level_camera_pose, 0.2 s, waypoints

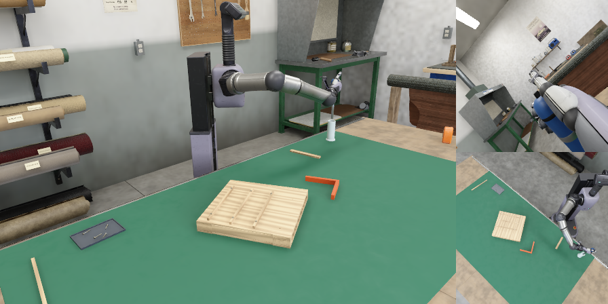R 500 349 1820, -24 -16 96, 97 -8 23, 0, tips 57 79 66, 18 42 78, 4 35 74, -10 39 73. Base. Camera 654, -2 37 93, 100 4 0
R625587705476484596597492523000t500500500i500500500m500500500r500500500 B500500500

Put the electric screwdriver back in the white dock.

R624593705476484596597491523000t497501500i500498496m500500495r500500497
